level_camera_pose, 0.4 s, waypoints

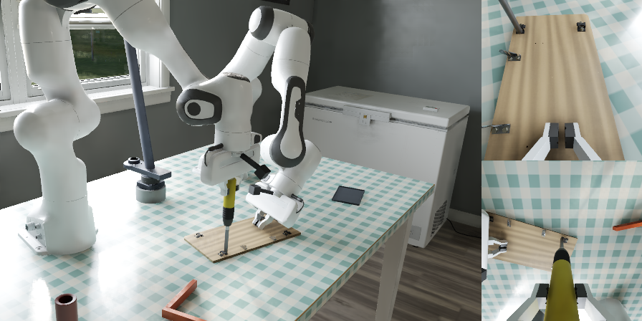R -3 441 1110, 0 100 -1, -59 -1 -81, 29. L 87 611 1270, -56 74 -38, -56 0 83, 7. Camera 635, 2 31 95, 100 -5 0
R499610528500600499441499419029 L522653567444574462444500583007

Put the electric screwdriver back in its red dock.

R499605528500600499441499419000 L522654567445574462444500583017
